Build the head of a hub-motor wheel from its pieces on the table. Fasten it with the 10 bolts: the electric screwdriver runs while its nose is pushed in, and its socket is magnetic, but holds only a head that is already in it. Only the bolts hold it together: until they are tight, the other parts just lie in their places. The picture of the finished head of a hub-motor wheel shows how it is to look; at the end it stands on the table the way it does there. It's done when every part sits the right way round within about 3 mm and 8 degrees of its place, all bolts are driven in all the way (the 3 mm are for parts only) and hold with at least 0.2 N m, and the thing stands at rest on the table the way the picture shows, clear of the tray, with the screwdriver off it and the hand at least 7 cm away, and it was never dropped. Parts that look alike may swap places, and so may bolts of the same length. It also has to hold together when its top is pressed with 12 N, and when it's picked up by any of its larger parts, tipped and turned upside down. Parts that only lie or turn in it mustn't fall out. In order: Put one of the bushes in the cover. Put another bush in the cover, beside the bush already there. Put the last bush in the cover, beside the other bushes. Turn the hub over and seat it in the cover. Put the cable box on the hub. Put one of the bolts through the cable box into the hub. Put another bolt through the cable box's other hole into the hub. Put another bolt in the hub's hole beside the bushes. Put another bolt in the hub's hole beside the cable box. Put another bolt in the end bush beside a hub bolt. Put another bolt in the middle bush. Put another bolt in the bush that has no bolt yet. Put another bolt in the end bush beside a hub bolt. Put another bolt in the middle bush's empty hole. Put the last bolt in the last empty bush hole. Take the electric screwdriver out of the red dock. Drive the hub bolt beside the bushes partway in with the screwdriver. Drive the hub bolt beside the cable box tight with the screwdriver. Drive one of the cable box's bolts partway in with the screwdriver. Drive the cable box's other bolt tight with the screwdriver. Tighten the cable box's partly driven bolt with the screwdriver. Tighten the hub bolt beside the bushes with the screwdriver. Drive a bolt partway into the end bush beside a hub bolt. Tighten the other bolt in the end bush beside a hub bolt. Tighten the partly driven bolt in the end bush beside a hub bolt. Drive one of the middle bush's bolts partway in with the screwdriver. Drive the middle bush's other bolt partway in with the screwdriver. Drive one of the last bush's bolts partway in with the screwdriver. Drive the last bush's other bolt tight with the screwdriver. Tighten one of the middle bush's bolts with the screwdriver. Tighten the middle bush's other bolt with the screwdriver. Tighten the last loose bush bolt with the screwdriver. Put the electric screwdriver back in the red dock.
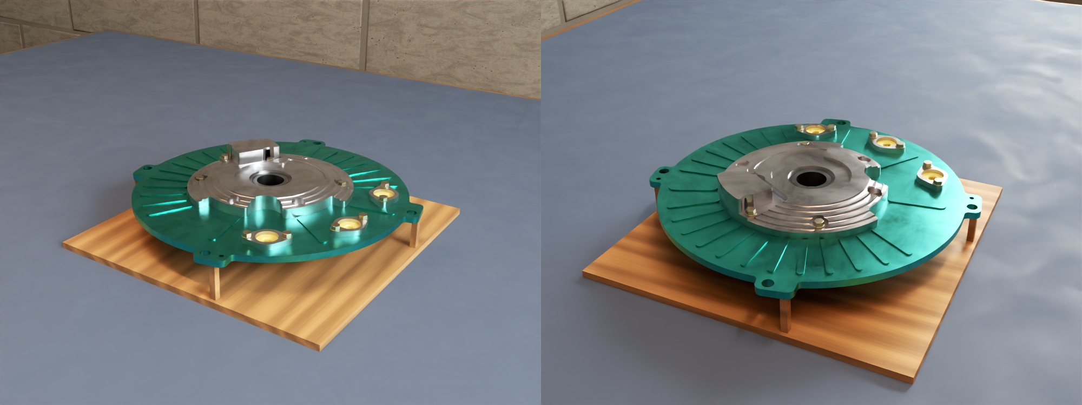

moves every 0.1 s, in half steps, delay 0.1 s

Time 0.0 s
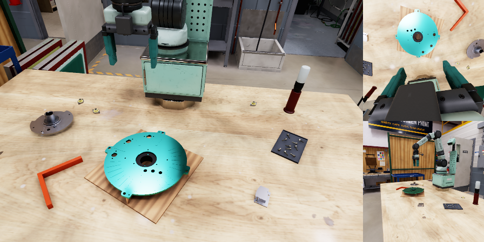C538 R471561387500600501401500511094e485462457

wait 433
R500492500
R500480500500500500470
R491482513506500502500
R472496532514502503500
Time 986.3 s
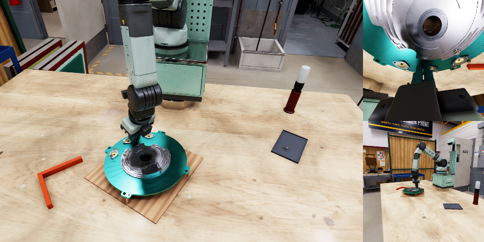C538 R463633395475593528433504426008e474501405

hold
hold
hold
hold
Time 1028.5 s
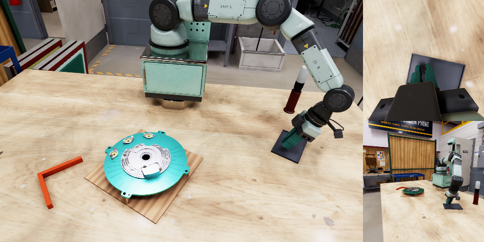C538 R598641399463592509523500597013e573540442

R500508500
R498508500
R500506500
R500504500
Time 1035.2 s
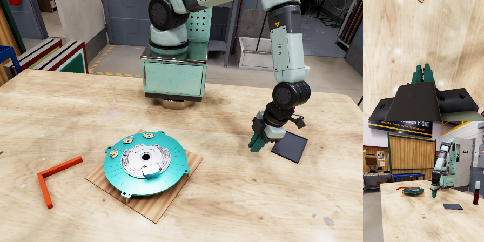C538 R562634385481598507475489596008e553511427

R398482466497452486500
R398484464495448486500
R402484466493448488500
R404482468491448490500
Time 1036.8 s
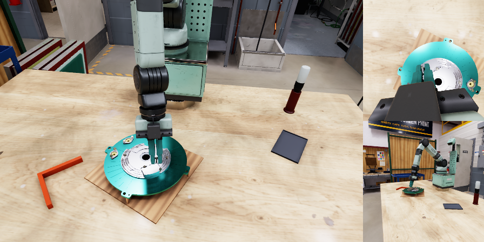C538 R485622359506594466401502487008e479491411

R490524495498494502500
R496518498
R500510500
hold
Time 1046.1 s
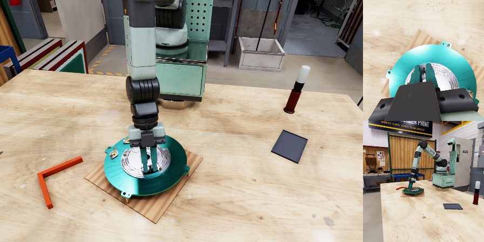C538 R481629358508593463402501481012e478497407

R500500500498500500500
R500498500492500498500
R500496500482500495500
R500494500472500494500
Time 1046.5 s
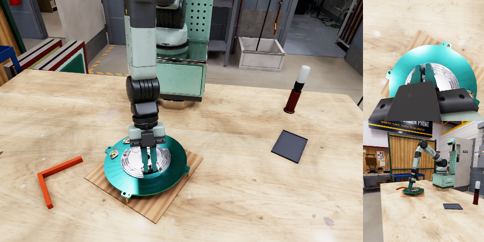C538 R481628358508592461402501481012e479497407

R502494500463500492500
R500496500459500492500
R498498502457500493500
R498496502457500493500
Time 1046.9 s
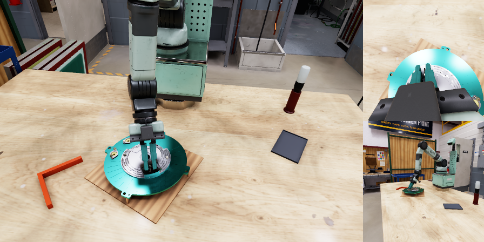C538 R482627358513578439402501481012e483501404

R498496504461500492500
R498498502470500494500
R500500502478500495500
R500500502488500497500
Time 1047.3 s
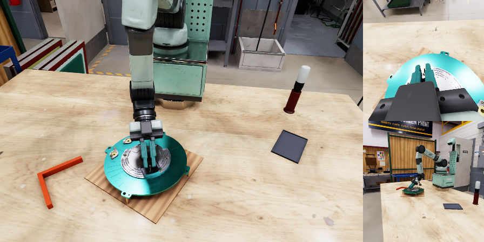C538 R481627358516558420402500481012e479511399

hold
hold
hold
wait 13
R500500500500500500488
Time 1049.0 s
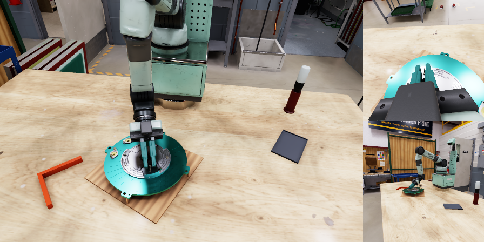C538 R481627358517554417402501481012e477514397

hold
hold
hold
hold
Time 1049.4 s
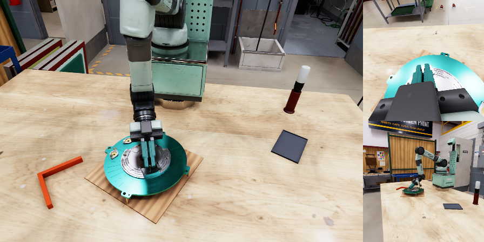C538 R481627358517554417402501481008e477514397

hold
hold
hold
hold
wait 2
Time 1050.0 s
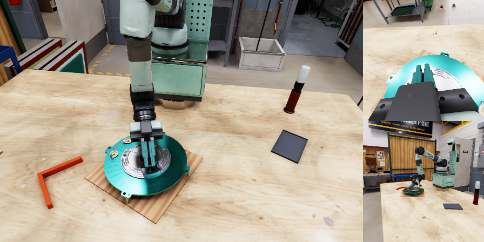C538 R481627358517554417402501481008e477514397

hold
hold
hold
hold
hold
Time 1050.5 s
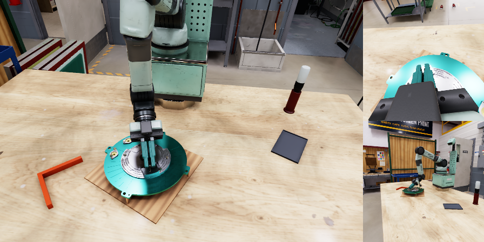C538 R481627358517554417402501481008e477514397

hold
hold
hold
hold
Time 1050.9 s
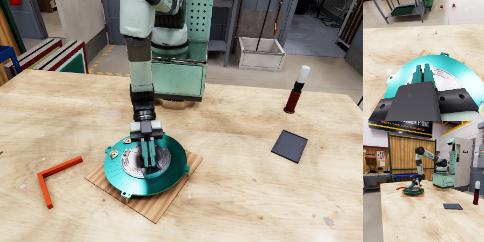C538 R481627358517554417402501481008e477514397

hold
hold
hold
hold
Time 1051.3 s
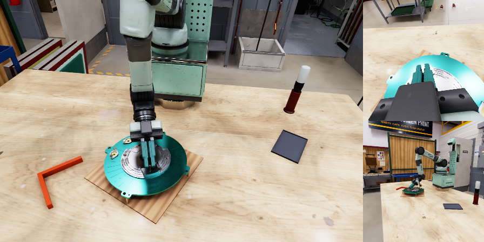C538 R481627358517554417402501481008e477514397

hold
hold
hold
hold
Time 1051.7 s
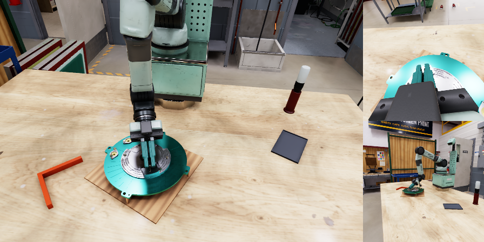C538 R481627358517554417402501481008e477514397

hold
hold
R500492500
R500480500
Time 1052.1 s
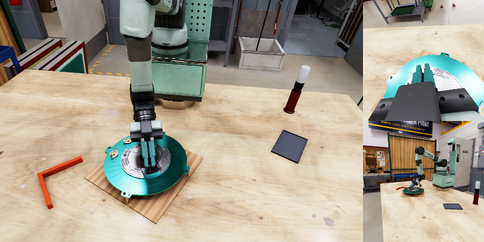C538 R481627358517554417402501481008e477514397

R499466512508502502500
R496454528522506507500
R495458544537512510500
R495470554545514511500
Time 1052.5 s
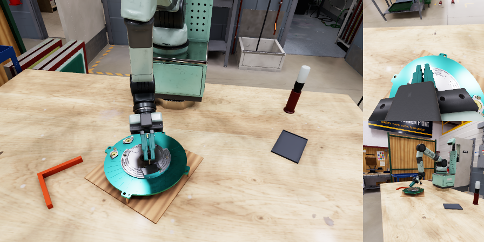C538 R481620361514560421402500483008e480503403

R493484558549516511500
R491498559551516509500
R493506556552516505500
R493506553552516503500
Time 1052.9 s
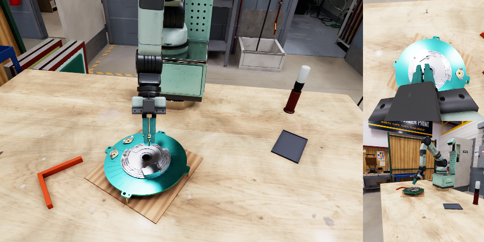C538 R480616374501584446400497493008e487486416

R495504552552518503500
R497504550552518501500
R497504544552516497500
R499504542552516495500
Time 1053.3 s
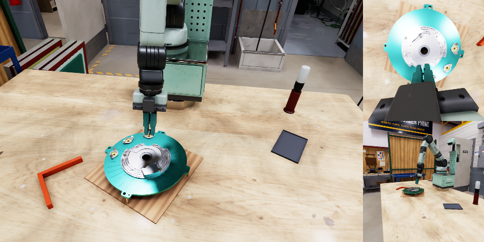C538 R479617385495598481400496505008e486481421

R500510538548514493500
R502520534542512492500
R502530528537512490500
R501536522529510490500
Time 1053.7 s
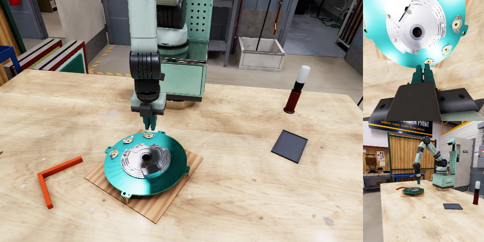C538 R479619394500599517401498514008e478486417

R499538518524506493500
R501536512518504495500
R502530504510504497500
R500522502
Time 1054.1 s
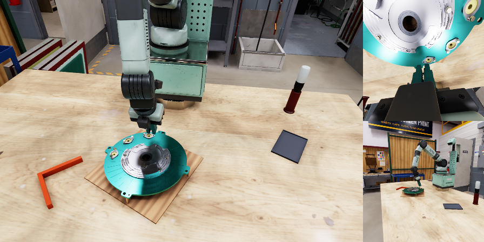C538 R479626398507593535402500519008e472496409

R500512500
hold
hold
hold
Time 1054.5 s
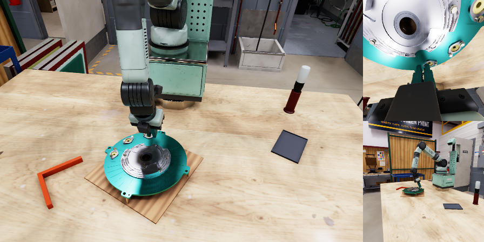C538 R479630398508593536402501521008e472499407

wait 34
R500504500
R500506500
R498506500
R498506500
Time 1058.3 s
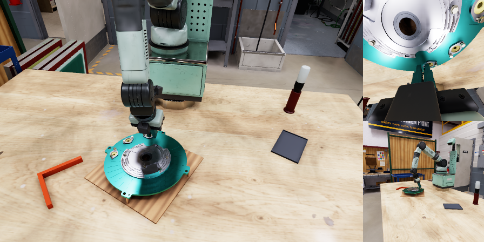C538 R479630398508593536402501521008e472500407

R500506500
R500506500
hold
R500504500
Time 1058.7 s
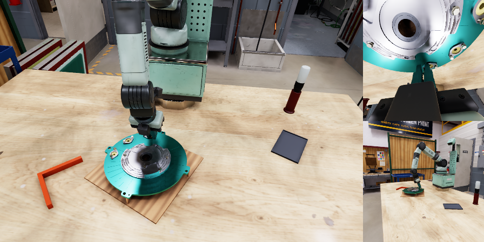C538 R479632398508593536402501521008e471501406

R500504500
R500504500
R500504500
R500500500
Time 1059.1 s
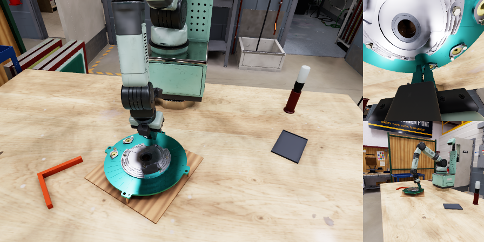C538 R479632398508593536402501521008e471501406

hold
hold
hold
hold
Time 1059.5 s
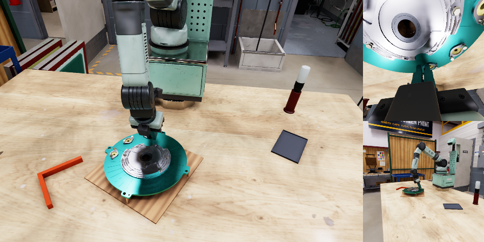C538 R479632398508593536402501521008e471501406

hold
hold
hold
hold
